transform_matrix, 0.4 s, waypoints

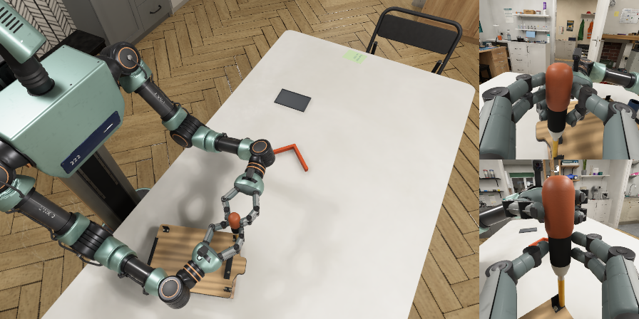R 602 17 208, 19 98 0, 98 -19 1, 27, tips 0 -21 146, 12 23 147, -12 22 147. L 604 30 254, 16 -99 -1, -99 -16 1, 27, tips 0 22 144, 12 -22 146, -12 -23 146. Base. Camera 833 -250 1088, -32 46 -83, 86 51 -5
right matrix: -0.012 0.982 0.191 0.602 -0.003 -0.191 0.982 0.017 1.000 0.012 0.005 0.208; gripper: 0.027; thumb: 0.000 -0.021 0.146; index: 0.012 0.023 0.147; middle: -0.012 0.022 0.147
left matrix: 0.007 -0.988 0.157 0.604 -0.013 -0.157 -0.988 0.030 1.000 0.005 -0.014 0.254; gripper: 0.027; thumb: 0.000 0.022 0.144; index: 0.012 -0.022 0.146; middle: -0.012 -0.023 0.146
base: 0.000 0.000 0.000

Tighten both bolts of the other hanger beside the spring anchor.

right matrix: -0.013 0.982 0.191 0.602 -0.002 -0.191 0.982 0.017 1.000 0.012 0.005 0.208; gripper: 0.008; thumb: 0.000 0.012 0.128; index: 0.012 -0.006 0.135; middle: -0.012 -0.005 0.135
left matrix: 0.007 -0.988 0.157 0.603 -0.012 -0.157 -0.988 0.030 1.000 0.005 -0.013 0.255; gripper: 0.012; thumb: 0.000 -0.009 0.128; index: 0.012 0.004 0.134; middle: -0.012 0.003 0.136
